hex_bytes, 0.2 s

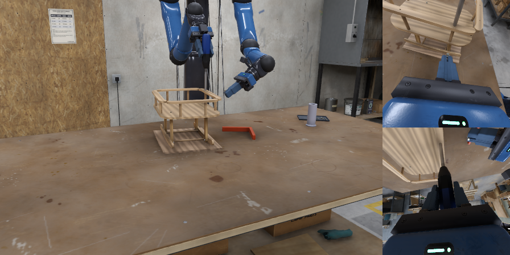R 61 61 1386, 22 79 -58, 94 0 35, 36. L 160 233 1412, -78 55 -28, -34 0 94, 2. Base. Camera 406, 0 26 96, 100 0 0

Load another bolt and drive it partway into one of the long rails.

7EF7FB7E67D27FC7B0FF2800800800800800800FF8800800800
